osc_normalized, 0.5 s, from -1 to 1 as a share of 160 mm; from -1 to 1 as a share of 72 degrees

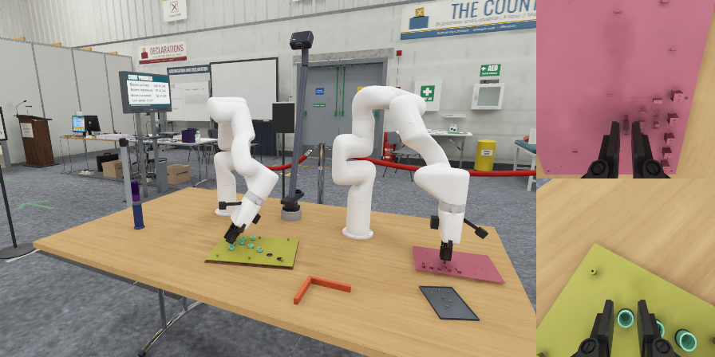R 439 -58 70, 40 -40 -82, -71 -71 0, 24. L 221 651 54, 0 0 -100, 99 10 0, 12. Camera 1371 569 547, -87 -44 -23, -45 89 -1

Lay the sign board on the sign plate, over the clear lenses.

[0.000, 0.000, 0.000, 0.000, 0.000, 0.000, 0.47, 0.001, 0.007, -0.077, 0.000, 0.000, 0.000, 0.73]
